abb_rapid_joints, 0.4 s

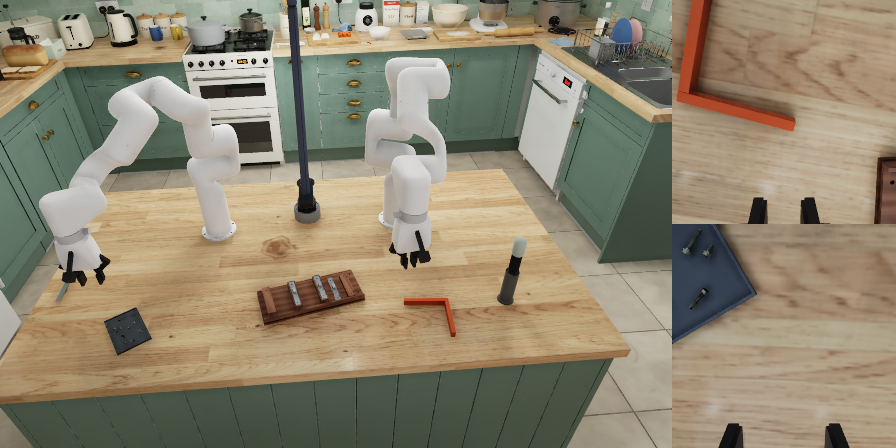R joints 22 17 -66 127 22 48 -61, 402 -641 117, 0 0 -100, 4 -100 0, 44. L joints 25 -7 -20 135 -3 51 18, 471 291 165, 1 0 -100, 18 -98 0, 18. Camera 1444 44 1028, -80 4 -60, 7 100 -3
T_ROB_R: MoveAbsJ [21.8,17.2,-66.1,127.3,21.7,47.7,-60.7], vmax, fine, tool0;
T_ROB_R: g_MoveTo 44.1;
T_ROB_L: MoveAbsJ [25.4,-6.6,-19.8,134.9,-2.8,51.3,17.8], vmax, fine, tool0;
T_ROB_L: g_MoveTo 18.0;

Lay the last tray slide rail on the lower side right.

T_ROB_R: MoveAbsJ [2.9,24.3,-60.4,119.1,26.9,51.4,-73.5], vmax, fine, tool0;
